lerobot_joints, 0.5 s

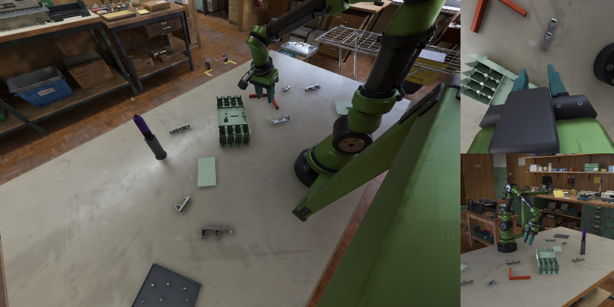R joints -22 8 -18 117 -39 74 79, 320 -42 161, -8 -33 -94, -99 -4 10, 42. Camera 31 449 536, 41 -41 -81, -71 -71 0
{"j1.pos": -21.5, "j2.pos": 7.8, "j3.pos": -17.9, "j4.pos": 117.1, "j5.pos": -39.2, "j6.pos": 74.2, "j7.pos": 79.0, "grip.pos": 44}

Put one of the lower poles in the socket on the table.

{"j1.pos": -19.6, "j2.pos": 10.1, "j3.pos": -21.7, "j4.pos": 122.4, "j5.pos": -40.2, "j6.pos": 69.5, "j7.pos": 98.6, "grip.pos": 44}
